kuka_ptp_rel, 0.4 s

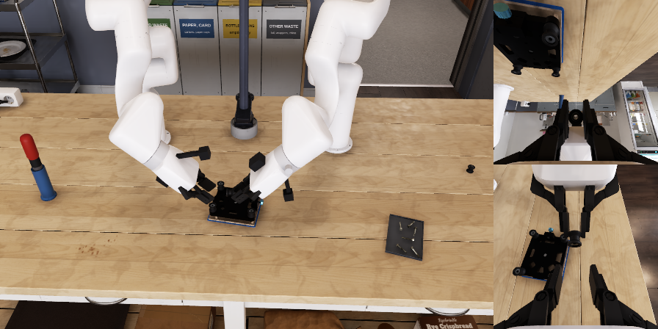R joints 18 8 -3 127 62 51 61, 501 -79 159, 0 71 -71, 100 0 0, 40. L joints 19 12 5 124 65 45 64, 499 18 154, 0 -71 -71, 100 -1 0, 20. Camera 1351 71 936, -78 -4 -63, -4 100 -1

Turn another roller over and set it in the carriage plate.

L: PTP_REL {A1 0.44, A2 0.47, A3 0.37, A4 -0.51, A5 0.18, A6 -0.56, A7 0.43}
L: GRIP(9.9)
